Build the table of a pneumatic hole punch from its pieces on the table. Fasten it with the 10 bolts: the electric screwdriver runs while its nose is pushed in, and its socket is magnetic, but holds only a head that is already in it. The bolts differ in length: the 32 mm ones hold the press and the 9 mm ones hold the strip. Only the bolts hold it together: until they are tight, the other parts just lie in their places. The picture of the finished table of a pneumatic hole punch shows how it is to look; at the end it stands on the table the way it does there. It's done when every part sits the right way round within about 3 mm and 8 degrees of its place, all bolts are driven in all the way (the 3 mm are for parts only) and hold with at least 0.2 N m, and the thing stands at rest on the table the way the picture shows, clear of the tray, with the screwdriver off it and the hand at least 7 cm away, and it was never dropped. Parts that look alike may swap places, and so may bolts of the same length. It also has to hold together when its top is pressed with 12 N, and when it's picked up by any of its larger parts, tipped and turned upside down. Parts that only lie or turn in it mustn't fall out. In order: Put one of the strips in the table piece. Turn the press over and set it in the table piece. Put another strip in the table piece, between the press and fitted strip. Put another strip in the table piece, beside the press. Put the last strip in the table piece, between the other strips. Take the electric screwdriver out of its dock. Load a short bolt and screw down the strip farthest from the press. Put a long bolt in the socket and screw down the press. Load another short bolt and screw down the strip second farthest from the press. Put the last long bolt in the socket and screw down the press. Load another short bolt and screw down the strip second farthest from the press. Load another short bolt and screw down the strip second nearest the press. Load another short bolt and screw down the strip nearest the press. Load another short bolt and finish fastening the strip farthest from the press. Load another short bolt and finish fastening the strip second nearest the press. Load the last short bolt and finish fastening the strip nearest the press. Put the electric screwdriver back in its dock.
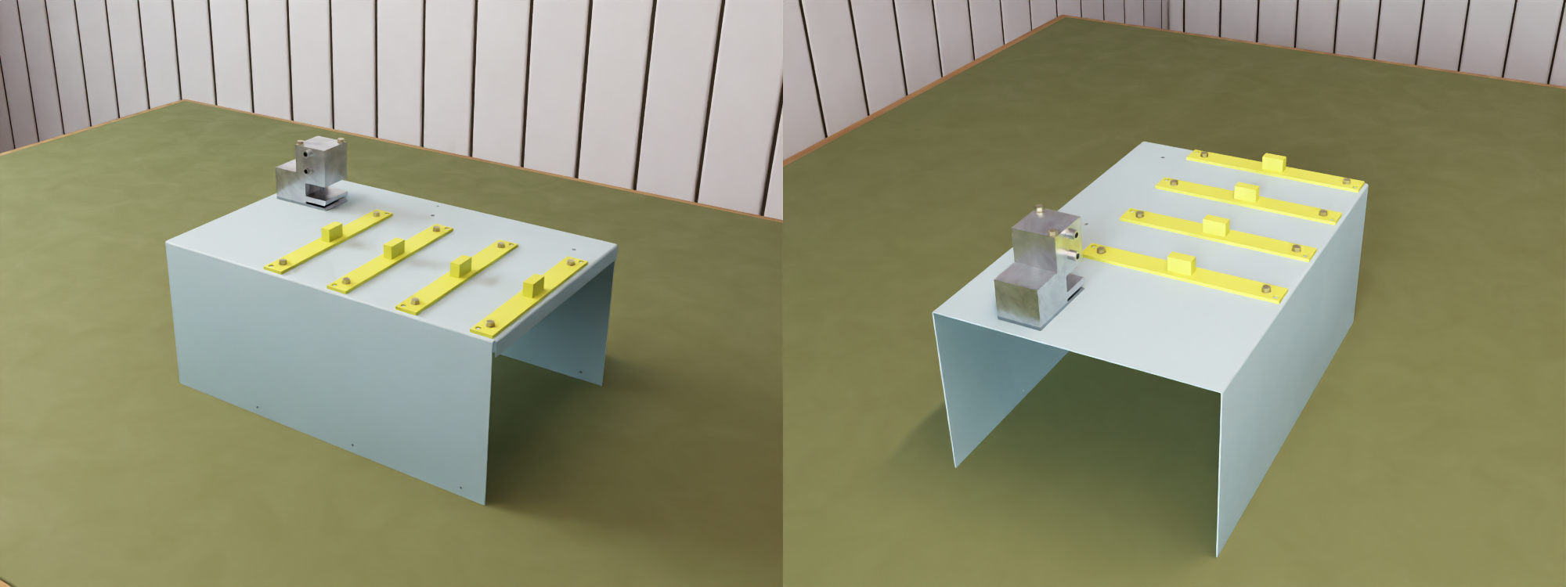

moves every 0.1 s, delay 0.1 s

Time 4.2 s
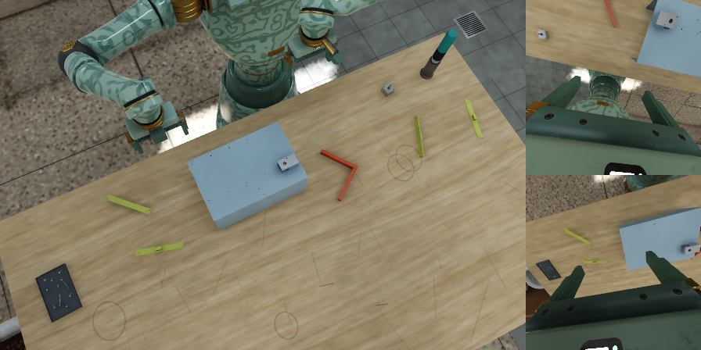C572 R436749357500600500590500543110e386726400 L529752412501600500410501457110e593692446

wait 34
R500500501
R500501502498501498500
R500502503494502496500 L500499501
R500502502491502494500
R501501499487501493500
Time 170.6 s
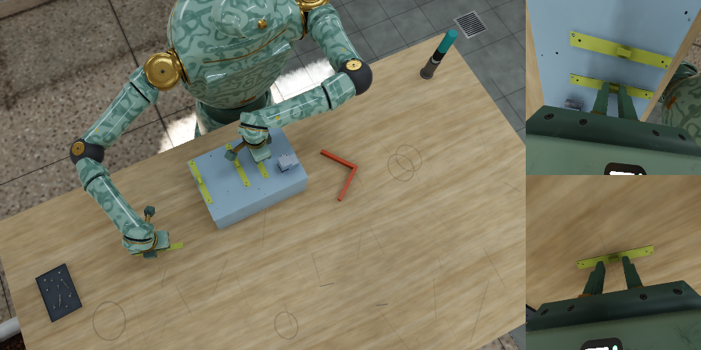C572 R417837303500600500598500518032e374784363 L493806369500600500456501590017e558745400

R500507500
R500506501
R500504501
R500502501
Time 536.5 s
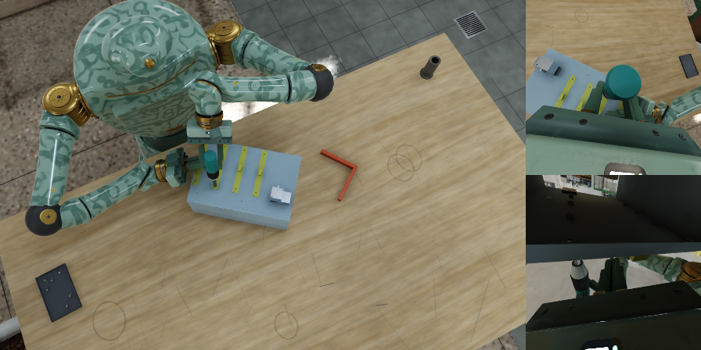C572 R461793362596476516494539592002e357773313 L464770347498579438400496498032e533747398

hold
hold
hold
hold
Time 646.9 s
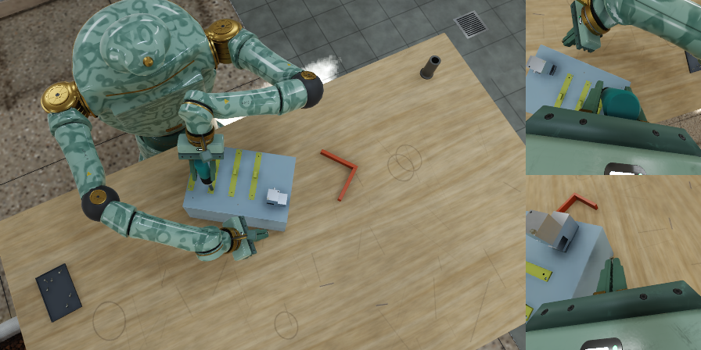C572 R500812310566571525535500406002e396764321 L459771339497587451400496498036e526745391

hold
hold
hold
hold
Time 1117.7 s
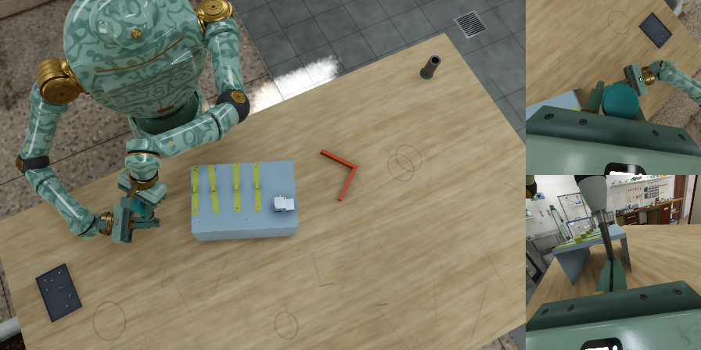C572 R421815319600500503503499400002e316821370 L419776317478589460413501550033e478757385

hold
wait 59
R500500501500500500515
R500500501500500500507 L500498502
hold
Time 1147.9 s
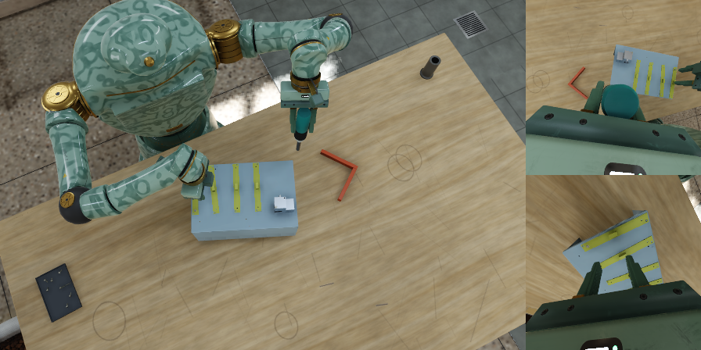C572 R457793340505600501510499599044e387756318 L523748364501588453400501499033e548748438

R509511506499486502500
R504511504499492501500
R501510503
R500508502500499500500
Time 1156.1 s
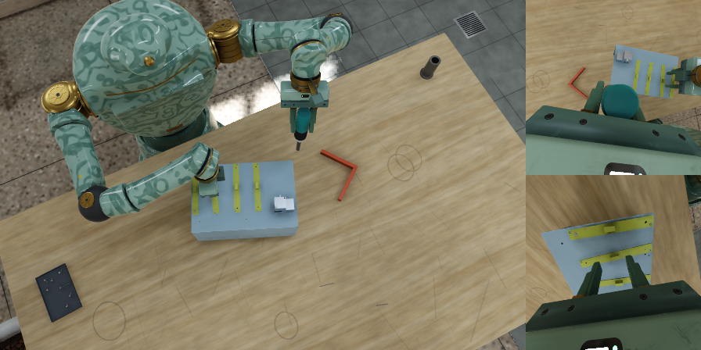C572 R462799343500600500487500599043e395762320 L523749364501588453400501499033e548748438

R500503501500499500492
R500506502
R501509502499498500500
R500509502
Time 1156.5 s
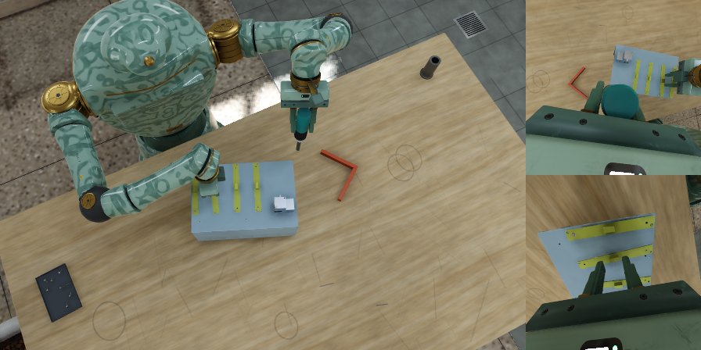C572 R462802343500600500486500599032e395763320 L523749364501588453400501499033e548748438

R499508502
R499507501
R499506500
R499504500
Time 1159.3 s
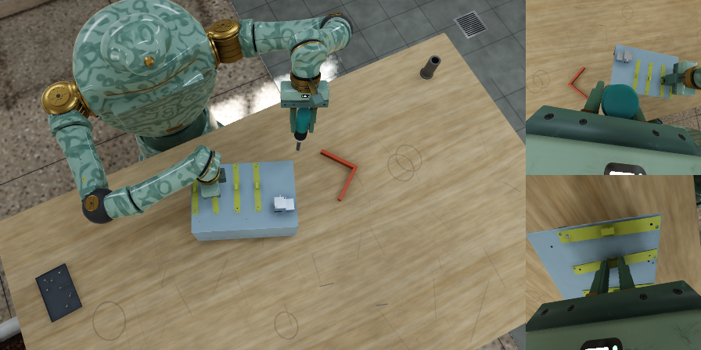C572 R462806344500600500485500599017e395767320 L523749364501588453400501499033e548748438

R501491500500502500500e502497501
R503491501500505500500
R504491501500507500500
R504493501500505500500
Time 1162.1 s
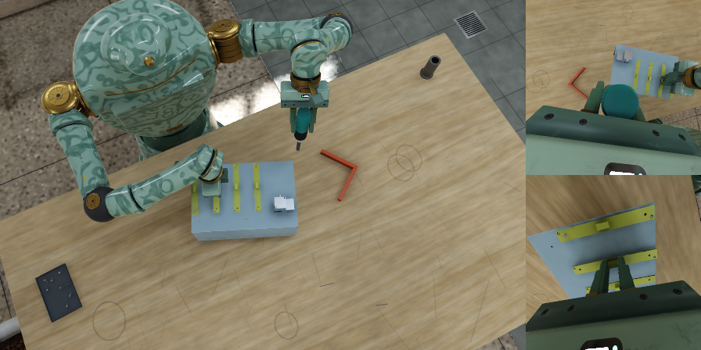C572 R464806344500600500495500600017e396766321 L523749364501588453400501499033e548748438

R499503501
hold
R500501500
hold
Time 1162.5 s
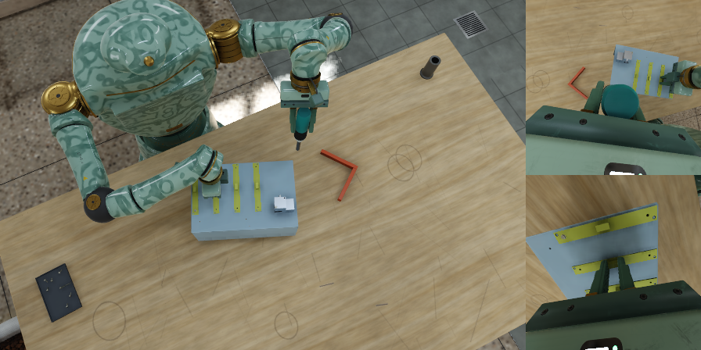C572 R464807344500600499494501600017e396767321 L523748364501588453400501499033e548748438

R500501500500500500500
R501501501
R500500502
hold
R499501502
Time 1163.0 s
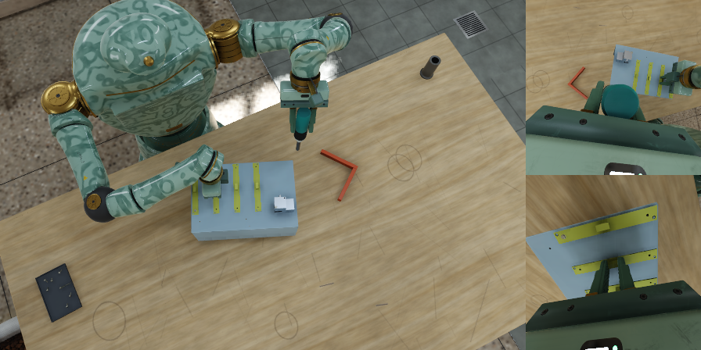C572 R464807344500600499494501600017e396767321 L523749364501588453400501499033e548748438

hold
R499501501
R499501500
hold
R500501499
hold
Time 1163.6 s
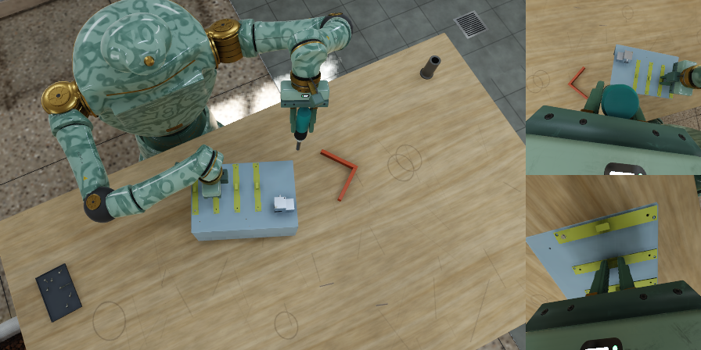C572 R464807344500600499494501600017e396767321 L523748364501588453400501499033e548748438

R500502500
hold
hold
hold
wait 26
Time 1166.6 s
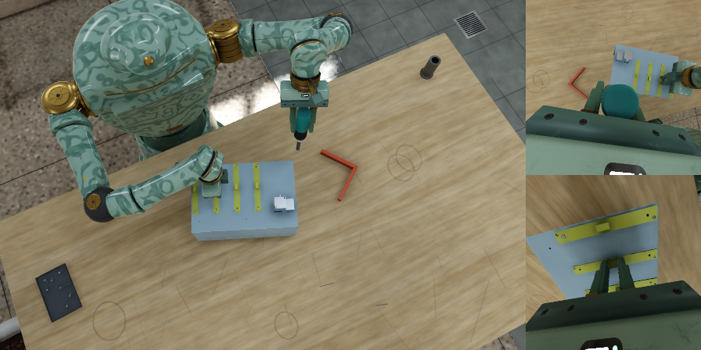C572 R464807344500600499494501600017e396767321 L523748364501588453400501499033e548748438

hold
hold
hold
hold
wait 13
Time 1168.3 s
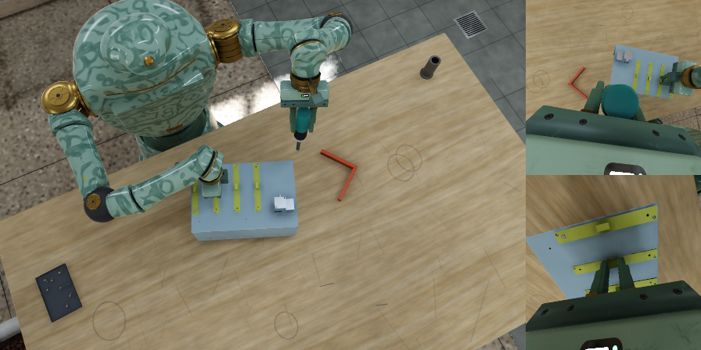C572 R464807344500600499494501600017e396767321 L523748364501588453400501499033e548748438

hold
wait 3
R500502500500500500515 L498499500
R500502500500500500506 L494500500
L487502500
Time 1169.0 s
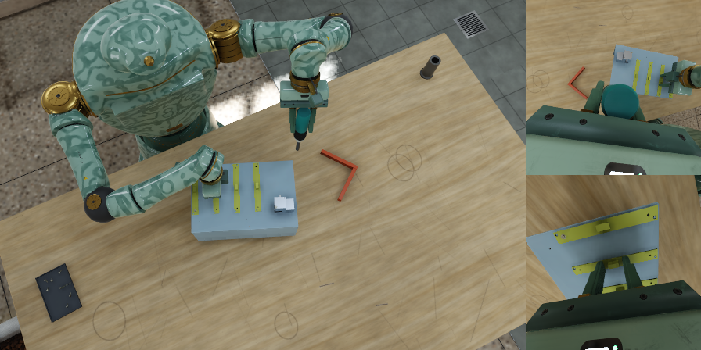C572 R464807344500600500494500600025e396767321 L522749364501588453400501499033e548748438

R498498501500500500507 L477503499500501500500
R498497501 L468504497500502500500
R499495500 L460506496500502500500
R497492499 L455507496500502500500
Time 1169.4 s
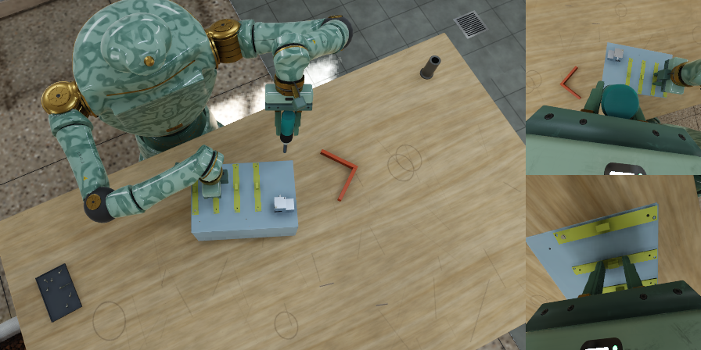C572 R463807344500600500494500600032e396767321 L512751363500588453400501501033e548746435

R493489497500499500500 L453506497500502500500
R486489493500498500500 L452506497500503500500
R478492486500497500500e478500491 L452507495
R470496480500495500500 L453507494500502500500
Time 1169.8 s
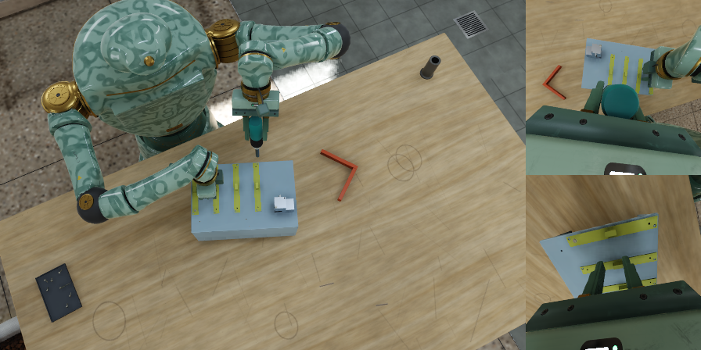C572 R458802340500600500491500600032e390764318 L489755360499588453400501504033e543740422

R462499477500494500500 L453507494501502500500e483488466
R457501476500494500500 L455508495500502501500
R456502475500493500500 L459509497500502501500
R457500475500493501503e456508497 L466510498500502500500
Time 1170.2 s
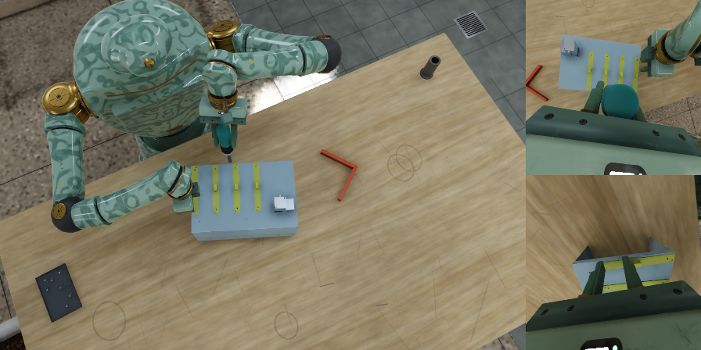C572 R443803331501600500483500599032e377766314 L472759358498588453400501506033e537736412

R459499476500493501500 L476511499
R459498475500494501492 L485511500500501500500
R459497474500494501500e457496502 L494509500
R458496473500493501496 L499505500
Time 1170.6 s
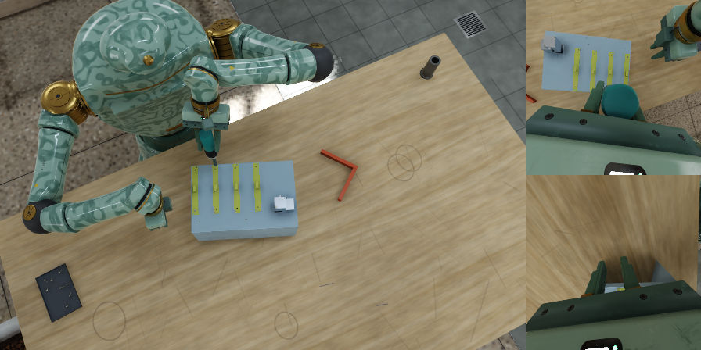C572 R425802320500600500474500596026e358769314 L463764357497588453400501508033e531734404

R457497473500493501500
R457498474499493500495e460498511
R457500477499494500500
R457502478500494501497
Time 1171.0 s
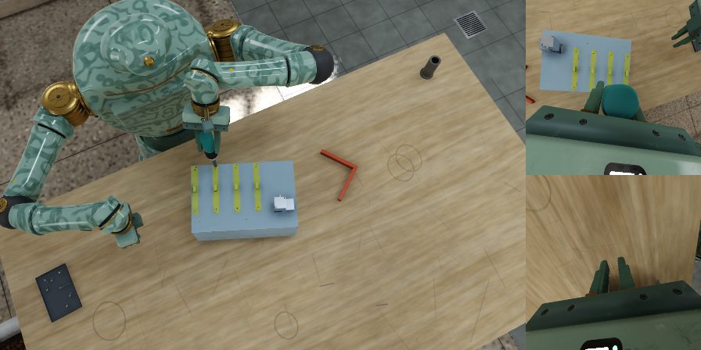C572 R406801308501600500463501593017e340768317 L463765357497588453400501508033e532735403

R458505476500493501500
R459506475500493500497
R459508476500494500500
R459510476499494501500
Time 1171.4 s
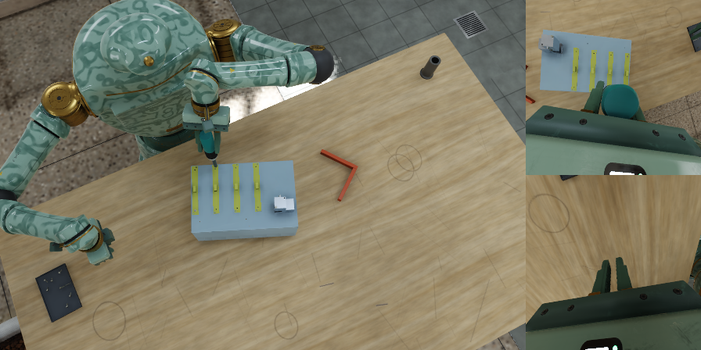C572 R386804297501600500453500588011e323772325 L463765357497588453400501508033e532735403

R459512475499494501500
R460515475500494500500e484513512
R462517476500494500500
R463518476499494500500
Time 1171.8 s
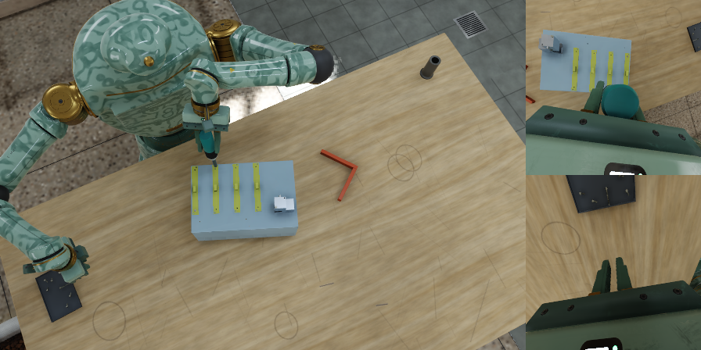C572 R371810287501600501446500584011e317775329 L463765357497588453400501508033e532735403

R464518477499494500500
R466518480499495501500
R472517483499496501500
R481515487499497500500
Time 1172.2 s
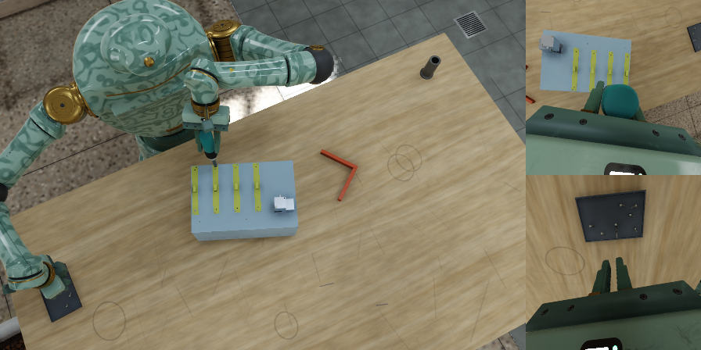C572 R354819277500600500439500579011e313780333 L463765357497588453400501508033e532735403

R491511493
R498507498
hold
hold
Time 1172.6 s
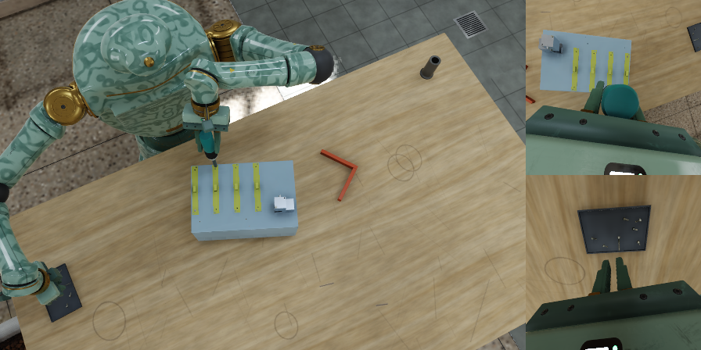C572 R352822275500600500438500578011e312781334 L463765357497588453400501508033e532735403

hold
hold
hold
hold
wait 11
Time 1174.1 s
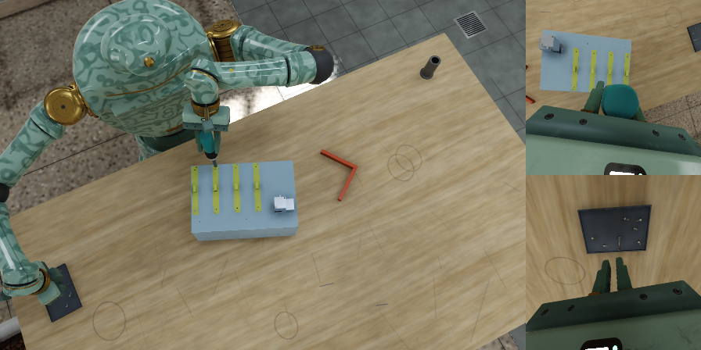C572 R352822275500600500438501578011e312781334 L463765357497588453400501508033e532735403

hold
hold
hold
hold
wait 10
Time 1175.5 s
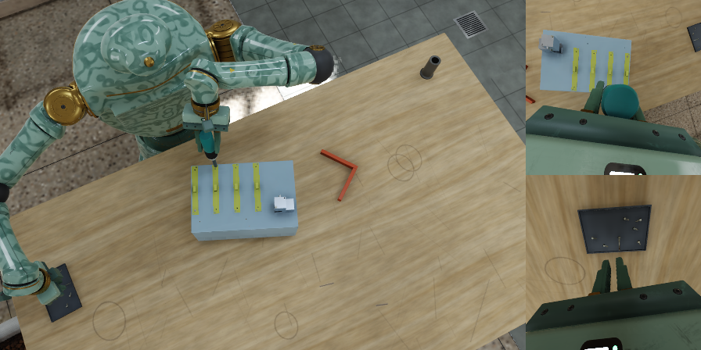C572 R352822275500600500438501578011e312781334 L463765357497588453400501508033e532735403

hold
hold
hold
hold
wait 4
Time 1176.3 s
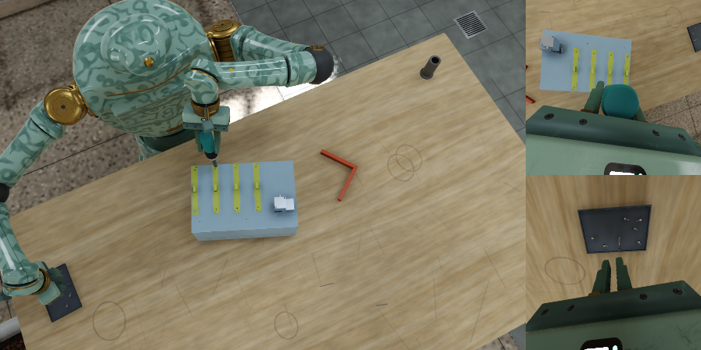C572 R352822275500600500438501578011e312781334 L463765357497588453400501508033e532735403

hold
hold
hold
hold
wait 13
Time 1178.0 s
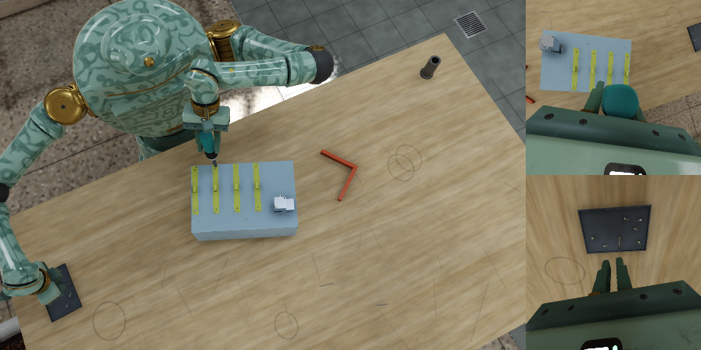C572 R352822275500600500438501578011e312781334 L463765357497588453400501508033e532735403

hold
L498499501
L497501501
L497503501
L498505501
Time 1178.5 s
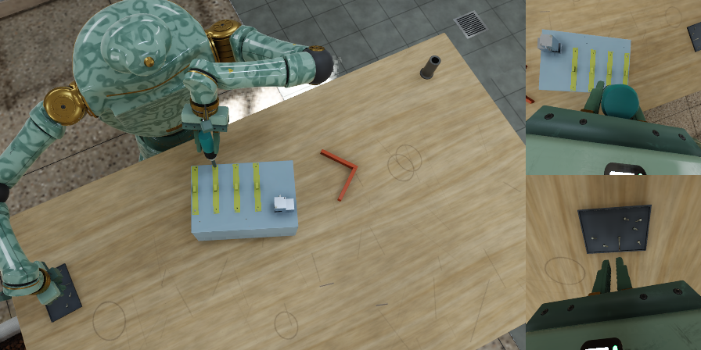C572 R352822275500600500438501578011e312781334 L462766357497588453400501508033e531735403

L499504501
L499502501
hold
L500500501
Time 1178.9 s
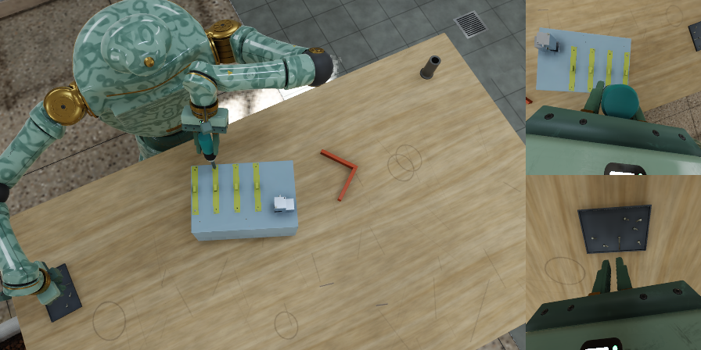C572 R352822275500600500438501578011e312781334 L461768357497588453400501508033e531736402

L500501501
hold
L500500500
L500501500
hold
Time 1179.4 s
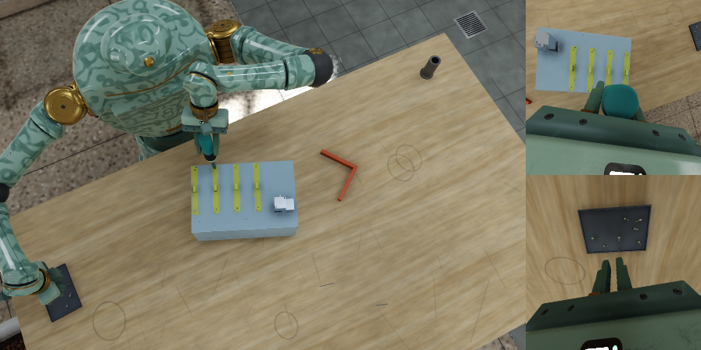C572 R352822275500600499438501578011e312781334 L462768357497588453400501508033e531736402

hold
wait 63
L501499500
hold
L502499499
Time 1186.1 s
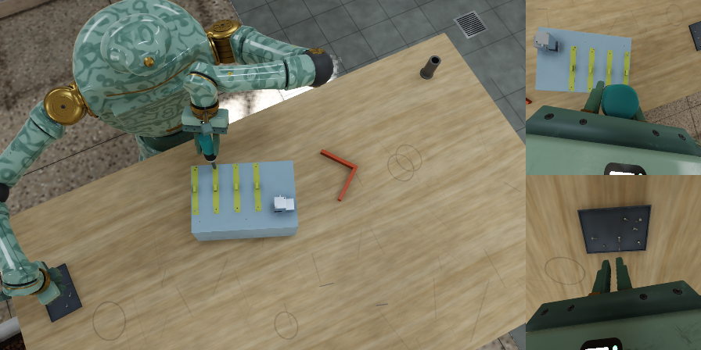C572 R352822275500600500438501578011e312781334 L462768357497589454400501508033e532736402

L502499499
hold
hold
L499499501
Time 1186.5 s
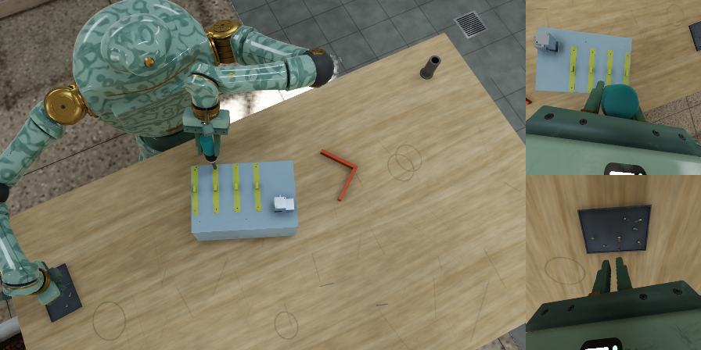C572 R352822275500600499438501578011e312781334 L462769356496589454400500508033e532737402

L498499502
L497500502
hold
L499499502
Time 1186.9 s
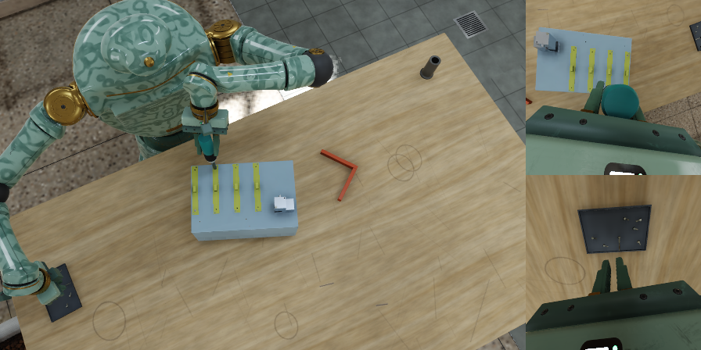C572 R352822275500600499438501578011e312781334 L462769357498588453400501508033e531736402

L499498502
hold
hold
hold
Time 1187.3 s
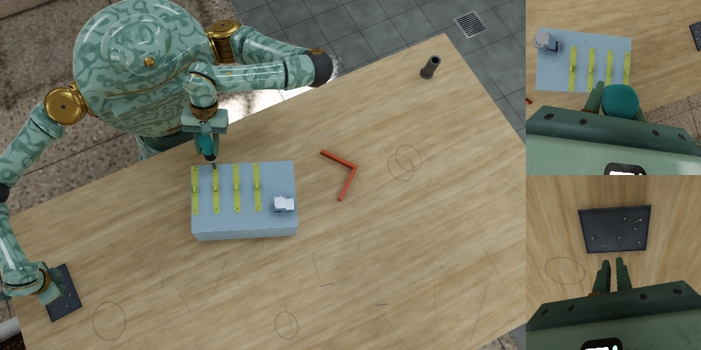C572 R352822275500600500438501578011e312781334 L461769357497588453400501508033e531736402

hold
hold
hold
L500499501500500501500
hold
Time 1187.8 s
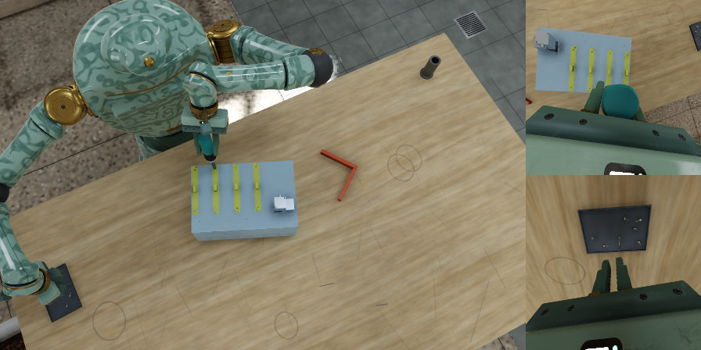C572 R352822275500600500438501578011e312781334 L461769357497588453400501508033e531736402

hold
L499498501
hold
hold
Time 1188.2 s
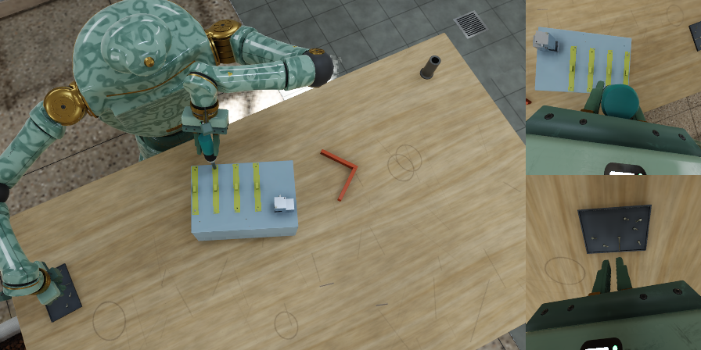C572 R352822275500600500438501578011e312781334 L462769357497588453400501508033e531736402

hold
hold
hold
hold
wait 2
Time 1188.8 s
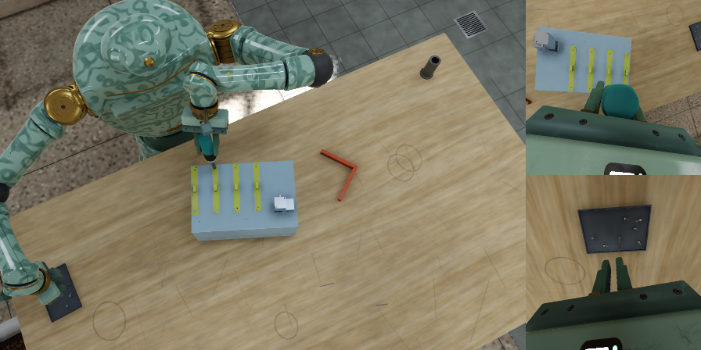C572 R352822275500600500438501578011e312781334 L462769357497588453400501508033e531736402

hold
hold
hold
hold
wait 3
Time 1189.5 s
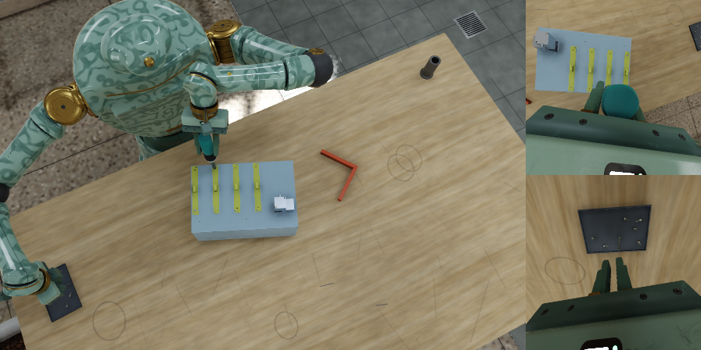C572 R352822275500600500438501578011e312781334 L462769357497588453400501508033e531736402

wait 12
L499500501
L499501501
hold
L500500501
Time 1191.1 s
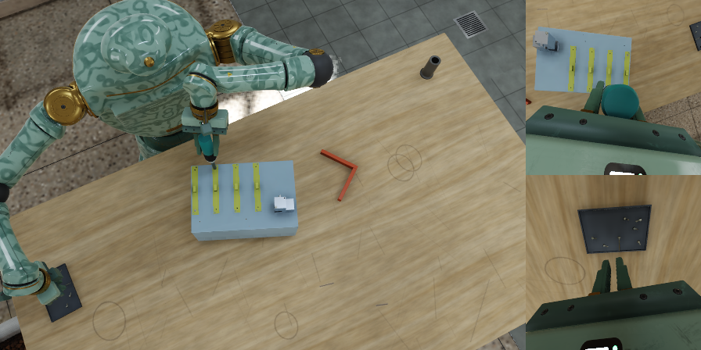C572 R352822275500600500438501578011e312781334 L462770357497588453400501508033e531736401

hold
L499499501
hold
hold
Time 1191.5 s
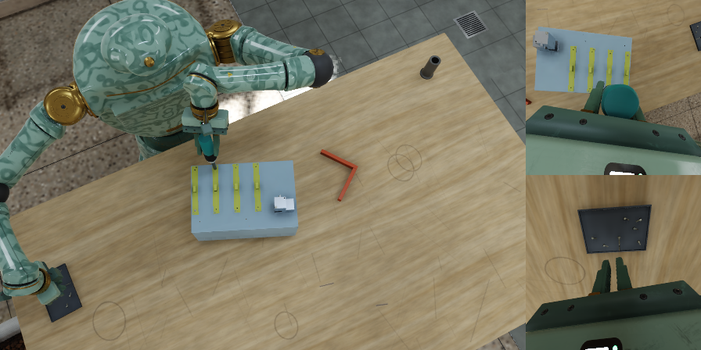C572 R352822275500600500438501578011e312781334 L462770357497588453400501508033e531736402

hold
hold
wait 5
L499500501
L500502501
